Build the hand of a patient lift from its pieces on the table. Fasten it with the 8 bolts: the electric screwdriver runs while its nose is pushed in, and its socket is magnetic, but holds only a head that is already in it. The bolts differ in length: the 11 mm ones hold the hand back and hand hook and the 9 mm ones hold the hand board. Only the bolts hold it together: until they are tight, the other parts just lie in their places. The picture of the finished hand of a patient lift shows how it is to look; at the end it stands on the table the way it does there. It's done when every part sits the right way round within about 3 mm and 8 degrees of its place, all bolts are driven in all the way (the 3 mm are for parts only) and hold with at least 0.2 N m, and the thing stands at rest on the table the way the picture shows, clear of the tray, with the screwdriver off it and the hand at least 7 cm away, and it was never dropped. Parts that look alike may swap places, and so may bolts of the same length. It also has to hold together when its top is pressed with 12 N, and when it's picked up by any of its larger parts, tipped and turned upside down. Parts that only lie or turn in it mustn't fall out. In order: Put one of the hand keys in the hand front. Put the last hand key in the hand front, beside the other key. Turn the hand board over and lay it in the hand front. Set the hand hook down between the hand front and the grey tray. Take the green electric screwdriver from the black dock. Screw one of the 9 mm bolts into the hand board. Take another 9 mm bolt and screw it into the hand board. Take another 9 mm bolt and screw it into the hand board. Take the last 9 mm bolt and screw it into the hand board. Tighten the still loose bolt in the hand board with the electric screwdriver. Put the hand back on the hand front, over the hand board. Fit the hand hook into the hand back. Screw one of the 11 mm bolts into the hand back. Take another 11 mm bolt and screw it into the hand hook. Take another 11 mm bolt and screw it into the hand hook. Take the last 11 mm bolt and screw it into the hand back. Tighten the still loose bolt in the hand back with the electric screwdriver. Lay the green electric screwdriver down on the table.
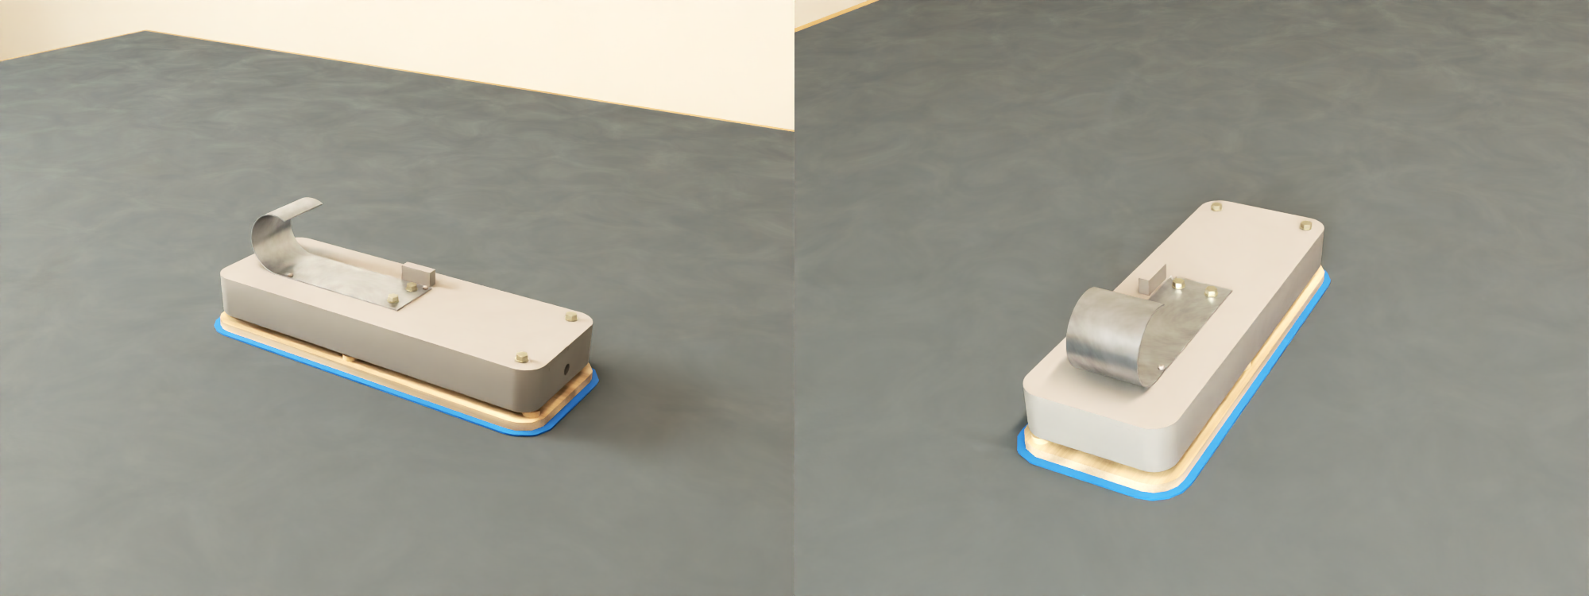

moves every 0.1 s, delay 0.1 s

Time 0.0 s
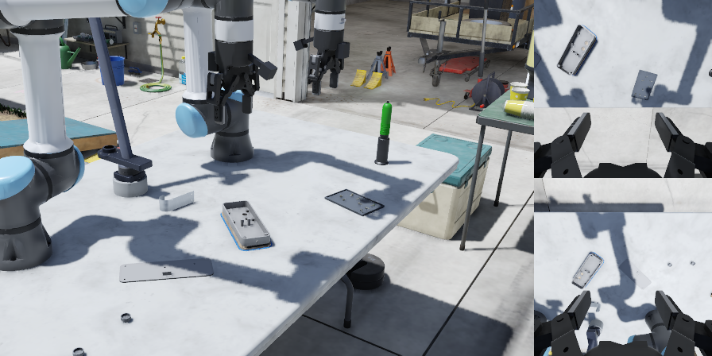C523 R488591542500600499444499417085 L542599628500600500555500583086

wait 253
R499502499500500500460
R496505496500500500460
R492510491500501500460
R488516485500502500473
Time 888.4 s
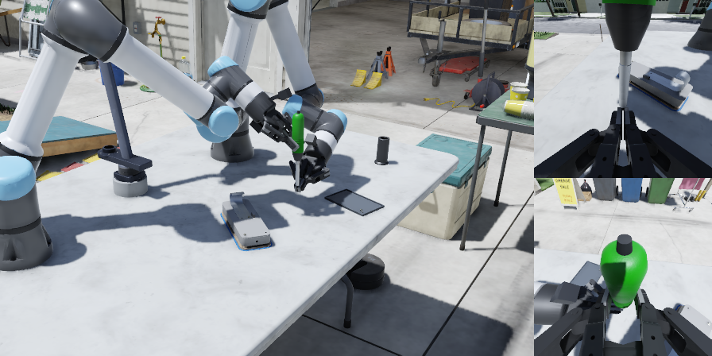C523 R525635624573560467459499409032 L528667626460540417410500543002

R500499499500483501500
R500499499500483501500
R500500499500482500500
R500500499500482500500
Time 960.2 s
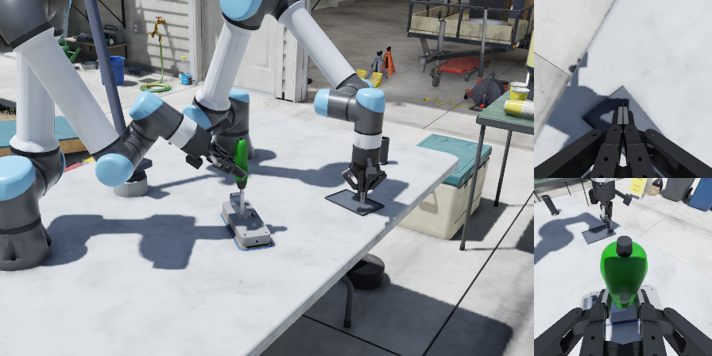C523 R488644597578561514518499402031 L572676629500600500400500495009

L500500499501510500500
L500501499501514500500
L500501500502516501500
L500501500502518501500
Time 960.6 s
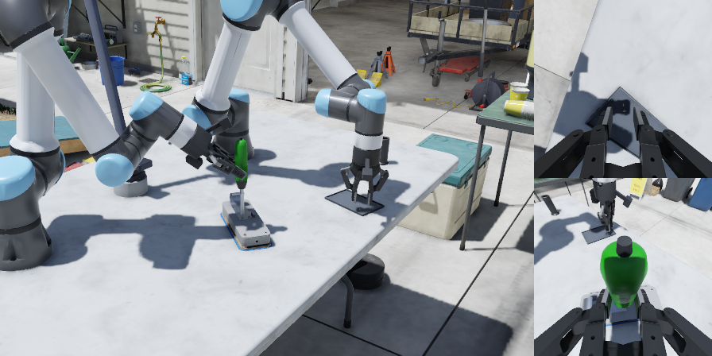C523 R488644597578561514518499402031 L572676629499600502401499512030

L500500499502519501500
L500500499502519501500
L500500500502518501500
L500500500502518501500
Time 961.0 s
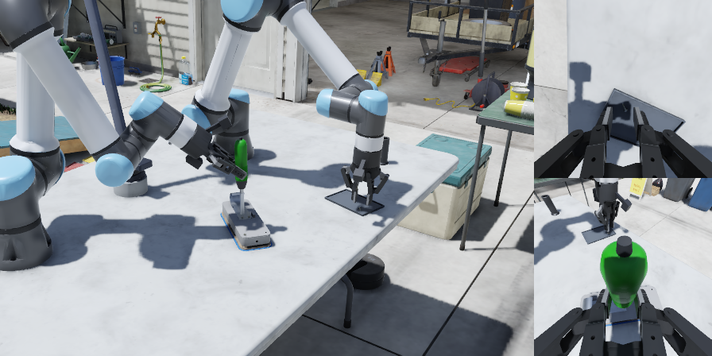C523 R488644597578561514518499402031 L572676628498600505408496540030

L500500499502518501500
L500501499502518502500
L500501500502518502500
L500500500502519502500
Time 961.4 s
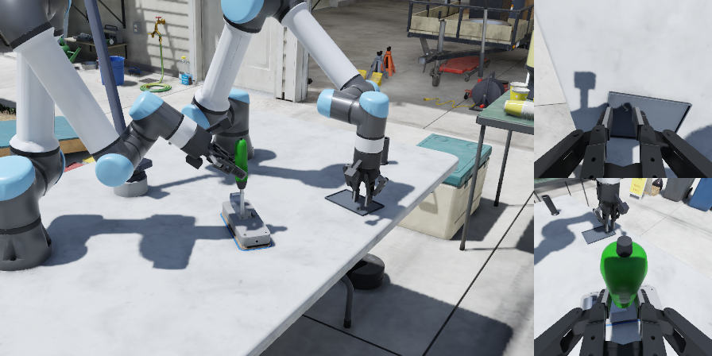C523 R488644597578561514518499402031 L572677628498600509423493563030

L500500499501519502500
L499500499501518502500
L499500500502518502500
L500500500502518503500
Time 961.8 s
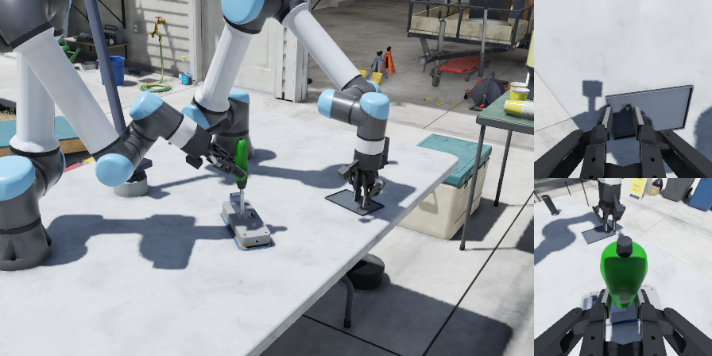C523 R488644597578561514518499402031 L572676628498599511444489582030

L501501500502518503500
L501501499502518502500
L500501499502518503500
L500500500502519503500
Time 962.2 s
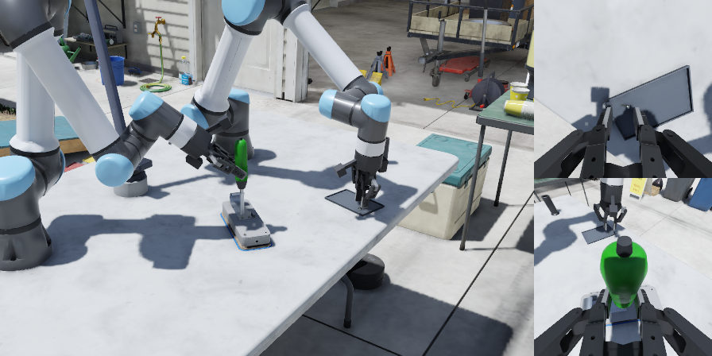C523 R488644597578561514518499402031 L572677628497599515470485594030

L500500500501518503500
L500500499501518503500
L500501499502518503500
L499500499502518503500
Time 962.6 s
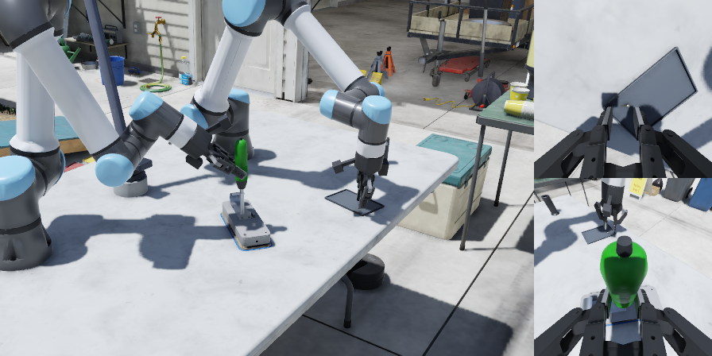C523 R488644597578561514518499402031 L572677628497598518498482598030

L500500500502518504500
L500500500502518504500
L500501500502518504500
L500500499501518504500
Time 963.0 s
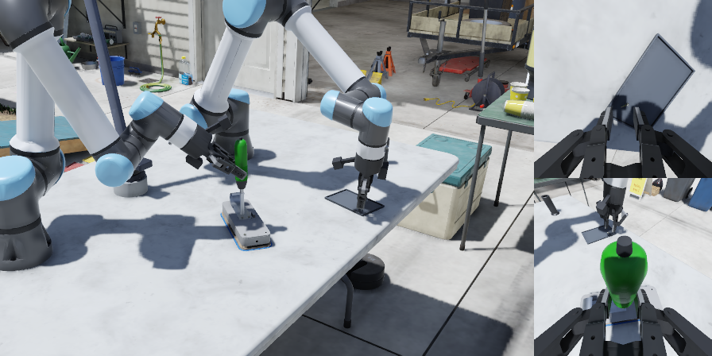C523 R488644597578561514518499402031 L572677627497598521527480594030

L500501499501518504500
L500501500502518504500
L500501500502518504500
L500500499502518504500
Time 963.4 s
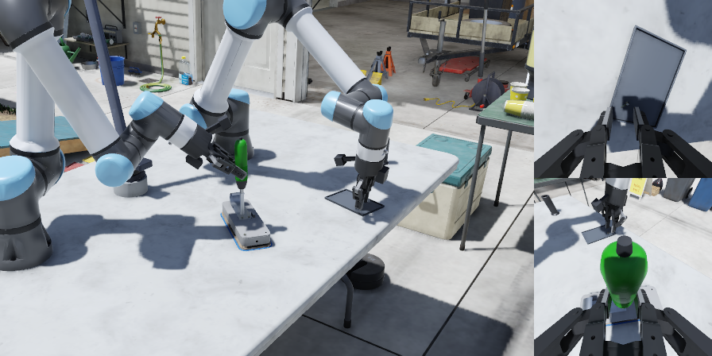C523 R488644597578561514518499402031 L572677627497597524553481583030

L500500499502518505500
L500500499502517505500
L500500500501517505500
L500501500501518505500
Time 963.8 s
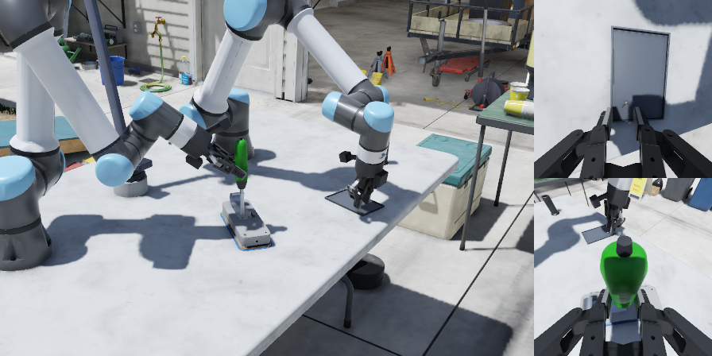C523 R488644597578561514518499402031 L572677627497596528574484565030

L500501499502518505500
L500501499502518505500
L500500500502518505500
L500500500502517505500
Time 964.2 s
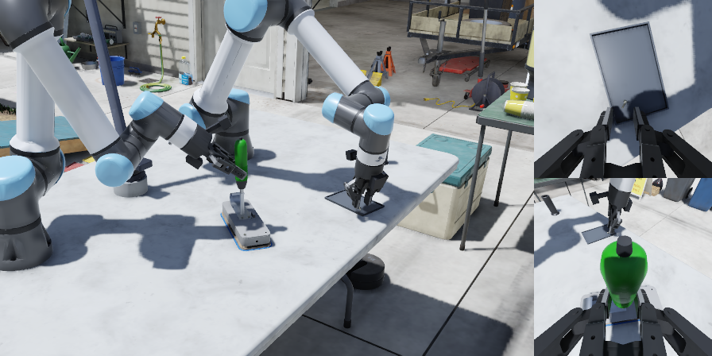C523 R488644597578561514518499402031 L572678627497595531590489541030

L500500499502517506500
L500500500501517506500
L500500500501515505500
L500500499501511503500
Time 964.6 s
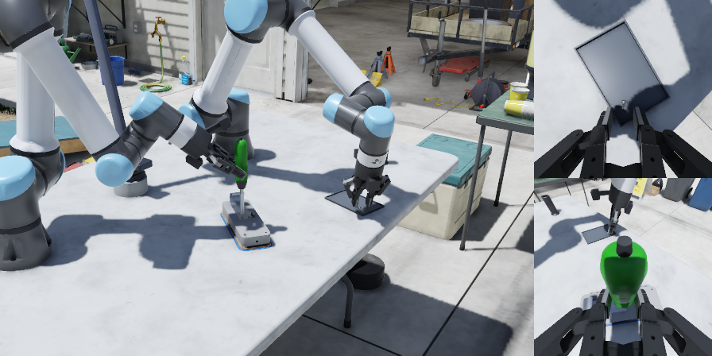C523 R488644597578561514518499402031 L572678627497594533599497516030

L500501499501507502500
L500500500501505501500
L500500500500502501500
L500500500
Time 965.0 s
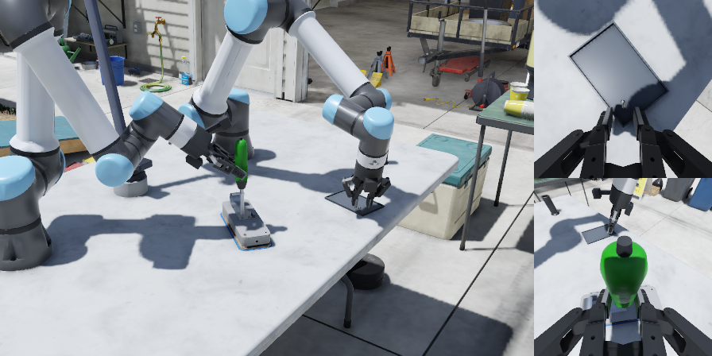C523 R488644597578561514518499402031 L572678627498594535600500506030

hold
hold
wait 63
L500500500499500500479
L500500500497500500500
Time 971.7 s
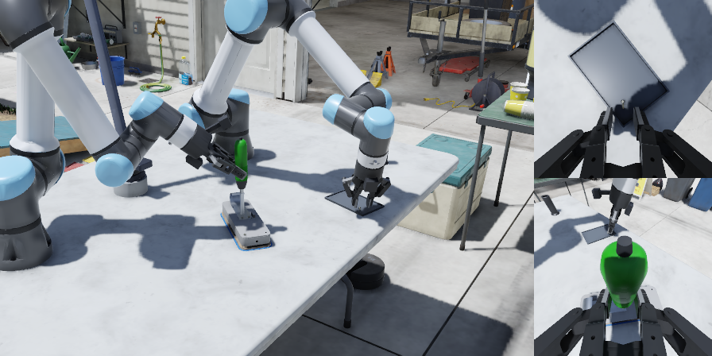C523 R488644597578561514518499402031 L572678627498594534600500506028

L500500501494501499500
L500501501491501499500
L500501501487500500500
L500501502483500500500
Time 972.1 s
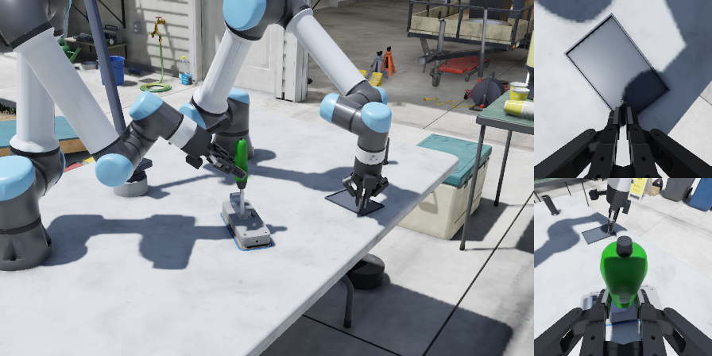C523 R488644597578561514518499402031 L572679627498598521600500506008

L500501502481501499500
L500501502481501499500
L500501502482501499500
L500501502482500499500
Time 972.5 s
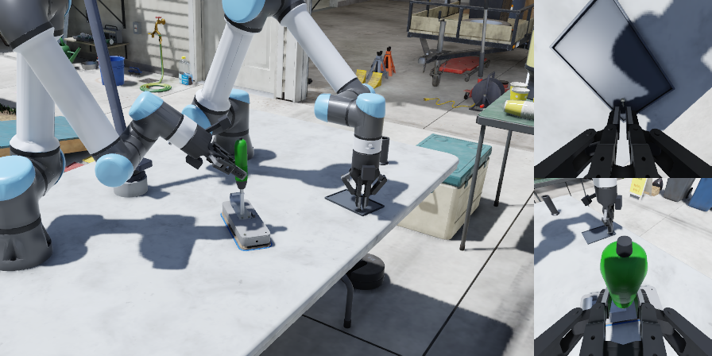C523 R488644597578561514518499402031 L572679627500600497600500504008

L499502502483500500500
L499502502486501500500
L500503501490501500500
L501504500494500500500
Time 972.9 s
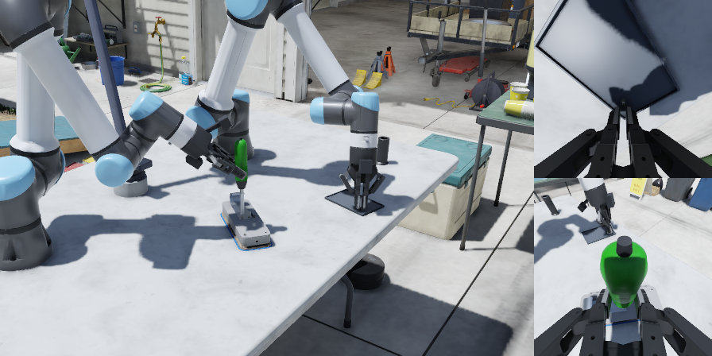C523 R488644597578561514518499402031 L572680628501597475600500504008

L501504500497500500500
L500504501
L500504501
L500503500
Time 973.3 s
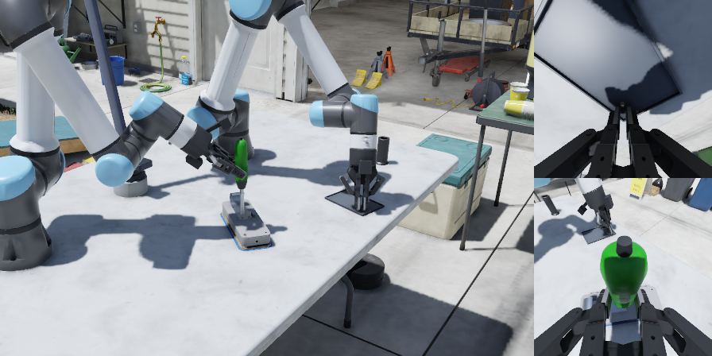C523 R488644597578561514518499402031 L572681628501596471600500503008

hold
hold
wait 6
L500501500500500500492
hold
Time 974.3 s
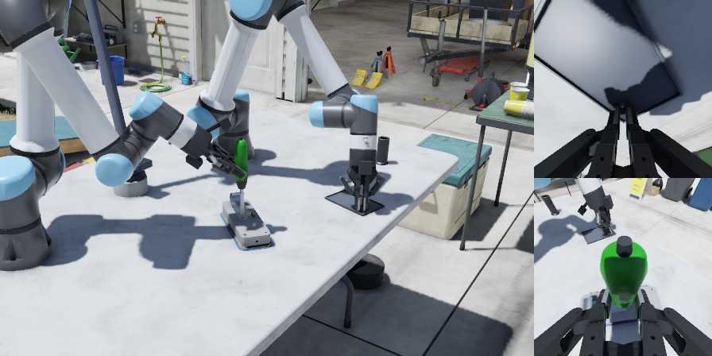C523 R488644597578561514518499402031 L572681628501596471600500503008

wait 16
L499500500
L499495500500499500500
L499489499500498501500
L498484499499496503500
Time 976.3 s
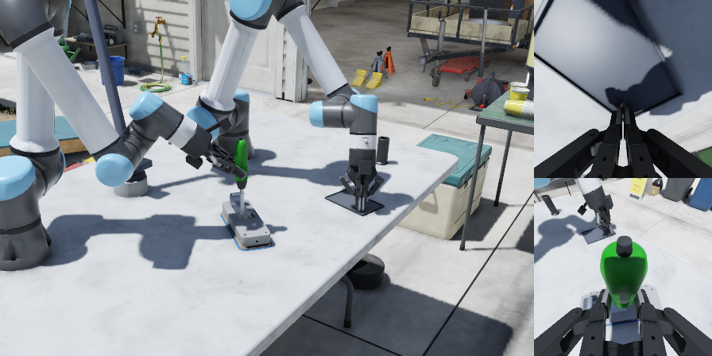C523 R488644597578561514518499402031 L572681628501596471600500504002

L496483500499493505500
L494485500498490507500
L492487500498487509500
L491489500497485511500
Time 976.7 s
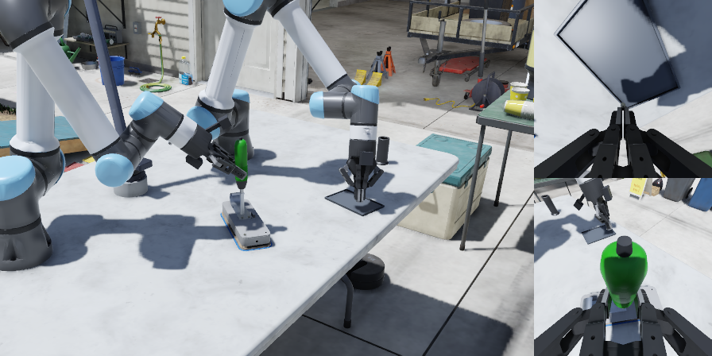C523 R488644597578561514518499402031 L570674628498595469599507514002

L491490499497485511500
L491493499498485511500
L491493500498485511500
L491492500498485511500
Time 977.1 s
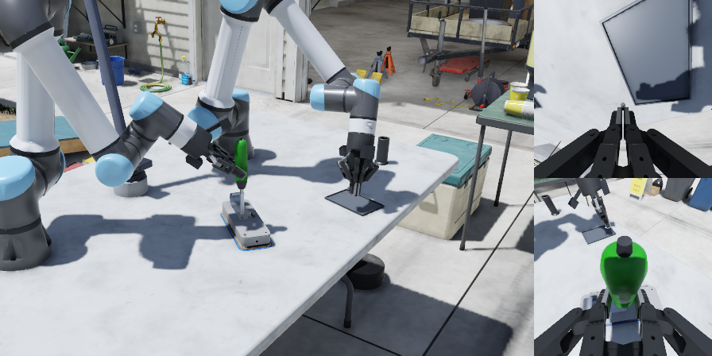C523 R488644597578561514518499402031 L566670628491593464590523536002

L491492500498485511500
L491492500499485512500
L491492499499485512500
L491492500499486512500
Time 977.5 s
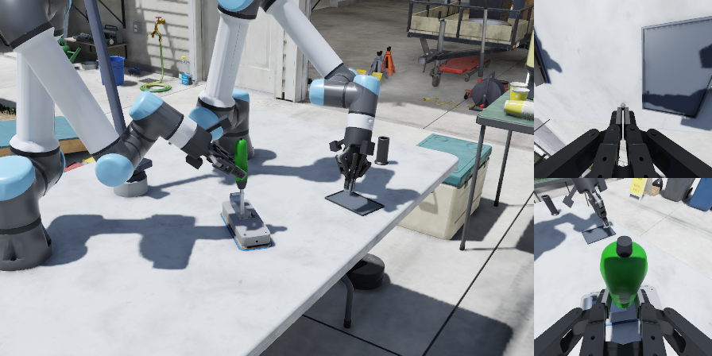C523 R488644597578561514518499402031 L562666628484590459574538555002

L491493500499486512500
L491494500499485512500
L490496499500485512500
L489498499500486513500
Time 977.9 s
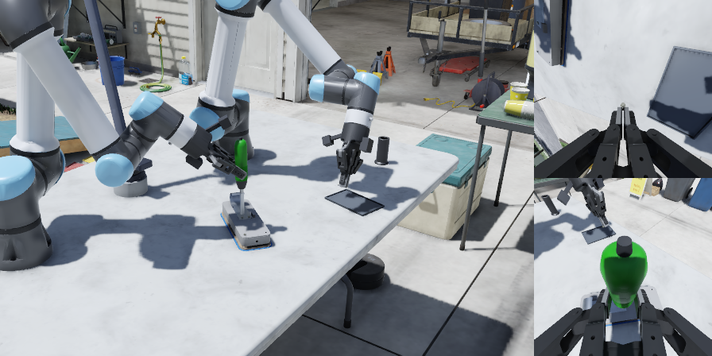C523 R488644597578561514518499402031 L558663628478586454552550569002

L489499500500487513500
L489500500500486513500
L489500500500486513500
L489499500500486513500
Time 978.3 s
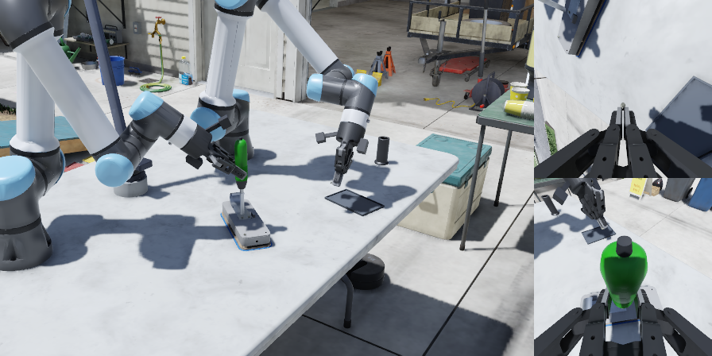C523 R488644597578561514518499402031 L553663627473581448526558578002

L489499499500487513500
L488500499501487513500
L487500500501487514500
L488500500501487514500
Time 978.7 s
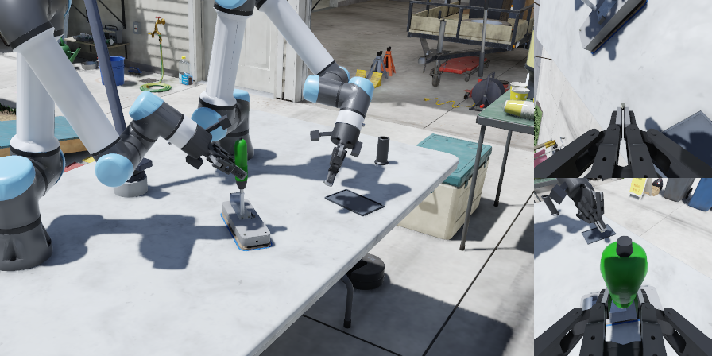C523 R488644597578561514518499402031 L548662627469576443497559580002

L489500500501487514500
L489500500501488514500
L489500500501488514500
L489501499501488514500
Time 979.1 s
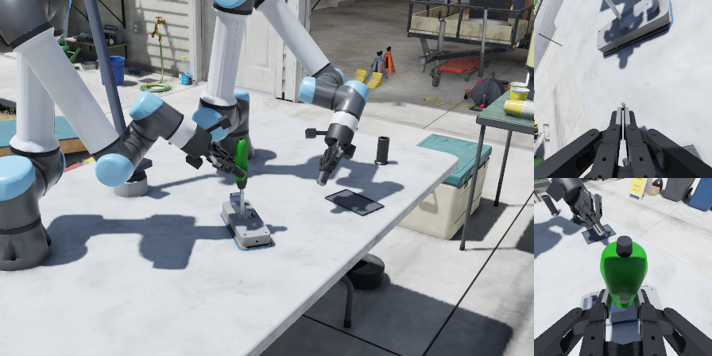C523 R488644597578561514518499402031 L543662627465570438469554578002

L489502500501488514500
L489503500502488515500
L490503500502488515500
L490504500502489515500
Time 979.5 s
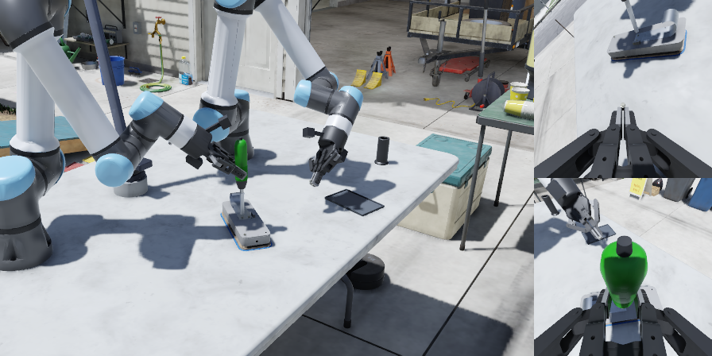C523 R488644597578561514518499402031 L538663627463563432444543571002

L490504500501489515500
L489504499501489515500
L489503499502489515500
L489504500502489516500
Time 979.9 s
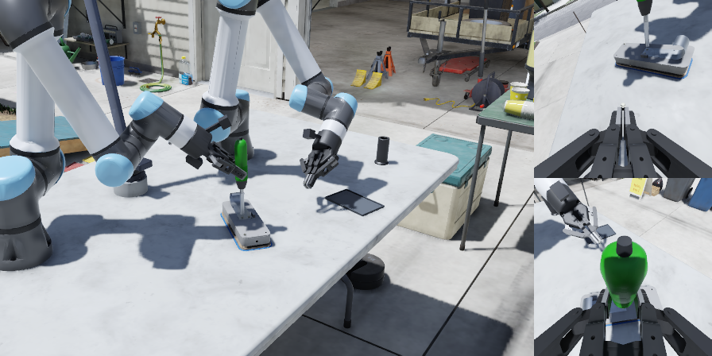C523 R488644597578561514518499402031 L534665627461556427425526560002

L490504500501490515500
L491503500501491513500
L493502500501493510500
L495502500501495507500
